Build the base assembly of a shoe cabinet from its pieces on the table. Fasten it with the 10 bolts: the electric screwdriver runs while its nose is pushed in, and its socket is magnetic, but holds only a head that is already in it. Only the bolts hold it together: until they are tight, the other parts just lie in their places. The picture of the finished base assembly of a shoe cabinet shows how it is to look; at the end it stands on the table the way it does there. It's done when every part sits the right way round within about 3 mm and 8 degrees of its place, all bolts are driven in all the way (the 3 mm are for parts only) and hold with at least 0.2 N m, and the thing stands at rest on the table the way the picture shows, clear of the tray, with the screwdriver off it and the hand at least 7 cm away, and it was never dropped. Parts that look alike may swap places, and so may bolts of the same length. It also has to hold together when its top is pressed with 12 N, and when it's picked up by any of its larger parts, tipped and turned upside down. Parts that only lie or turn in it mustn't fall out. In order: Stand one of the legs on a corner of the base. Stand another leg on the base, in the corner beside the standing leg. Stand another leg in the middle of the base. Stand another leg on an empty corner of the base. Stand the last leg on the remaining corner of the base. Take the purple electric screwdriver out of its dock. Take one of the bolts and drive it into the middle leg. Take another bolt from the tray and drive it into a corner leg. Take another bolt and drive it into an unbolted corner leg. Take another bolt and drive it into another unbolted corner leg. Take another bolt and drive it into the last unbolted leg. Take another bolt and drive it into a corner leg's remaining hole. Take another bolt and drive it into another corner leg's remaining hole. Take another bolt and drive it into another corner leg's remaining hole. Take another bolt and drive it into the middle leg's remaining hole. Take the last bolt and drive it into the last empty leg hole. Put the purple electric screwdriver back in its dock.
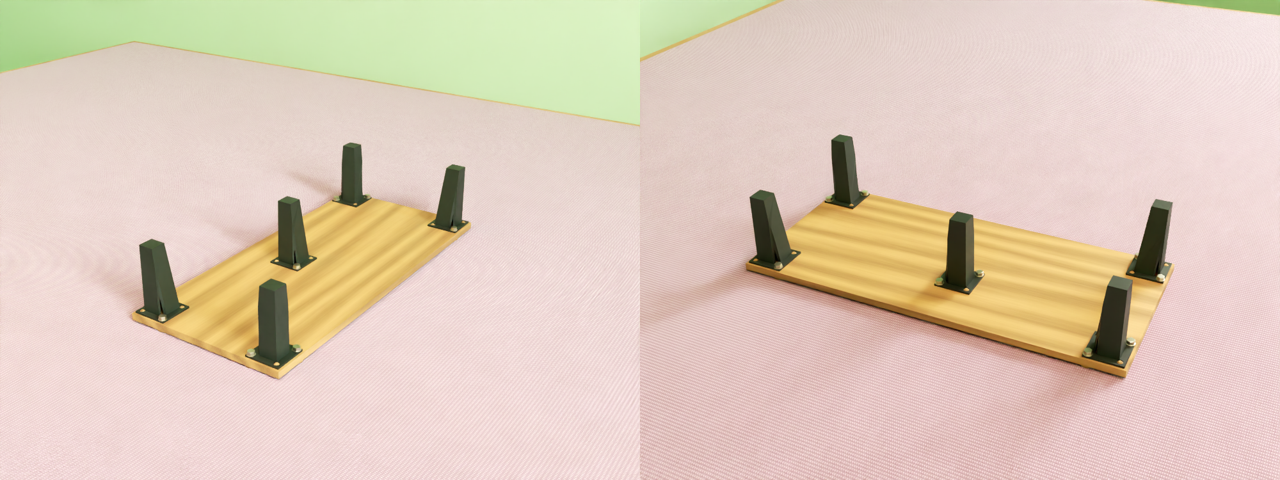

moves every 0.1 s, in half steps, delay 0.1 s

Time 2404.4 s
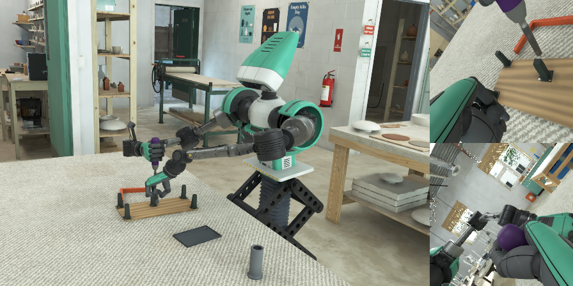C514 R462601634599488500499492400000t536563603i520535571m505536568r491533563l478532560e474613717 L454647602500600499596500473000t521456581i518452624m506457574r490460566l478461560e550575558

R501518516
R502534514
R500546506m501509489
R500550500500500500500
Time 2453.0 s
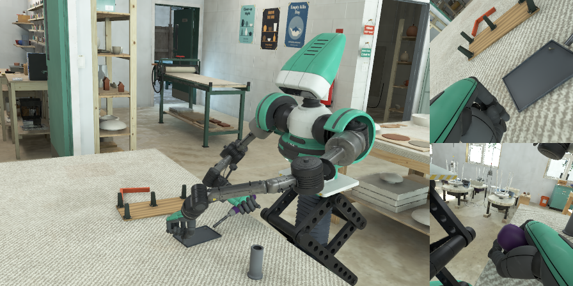C514 R549657606560580501549464421000t535563603i520535571m505536568r491533563l478532560e529626703 L484658547500600499559499419000t521456581i518452624m506457574r490460566l478461560e576590532

hold
hold
hold
Rm502509489
hold
hold
Rm501509489
hold
hold
hold
hold
Rl501509490
hold
hold
hold
Ri501510484r499511492
hold
hold
Rm501509488
hold
hold
hold
hold
hold
hold
hold
Ri502510484l500508490
hold
hold
hold
hold
Rm501509489r499512493
hold
hold
hold
hold
hold
Rr499511492
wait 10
Rl501509489
hold
hold
hold
hold
Ri502510483
hold
hold
hold
Rl501509490
hold
hold
Rl500509490
hold
Rr498511492
hold
hold
hold
hold
hold
hold
hold
Rr499512493
hold
hold
hold
hold
hold
hold
hold
hold
hold
Rr499511492
hold
hold
hold
Ri501510484
hold
hold
hold
L502500504
L507500516
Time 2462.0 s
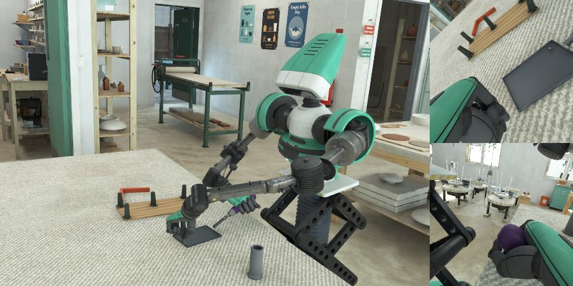C514 R549657606560580501549464421000t535563603i519535571m505536568r491533563l478532560e529626703 L484658547500600499559499419000t521456581i518452624m506457574r490460566l478461560e576590532

L513500532
L524500557500498500500
Rl500509491 L535498579
L539498589500498500500
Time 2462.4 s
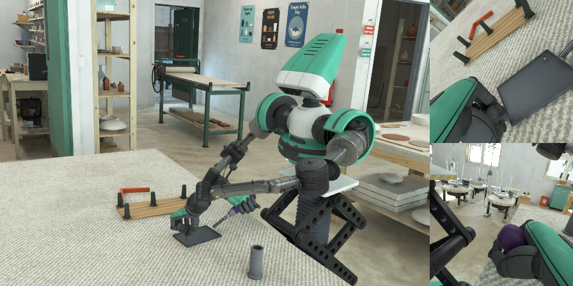C514 R549657606560580501549464421000t535563603i519535571m505536568r491533563l478532560e529626703 L489658558500600499559499420000t521456581i518452624m506457574r490460566l478461560e581590528

L539498589500498500500e517486483
Ri502510484 L537500589
L537500587502498500500
L535500583
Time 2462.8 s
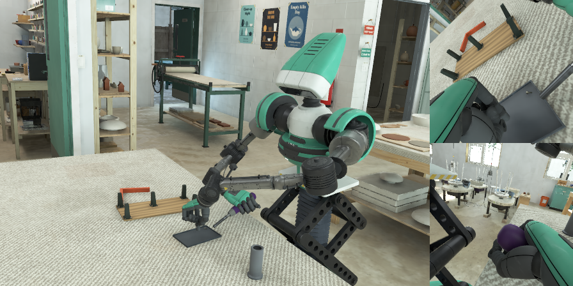C514 R549657607560580501549464421000t535563603i520535571m505536568r491533563l478532560e529626703 L496658577500600499561499420000t521456581i518452624m506457574r490460566l478461560e584588525

L528502573500498500500e490488502
Rl500508490 L518512551
L507520526
L500520504
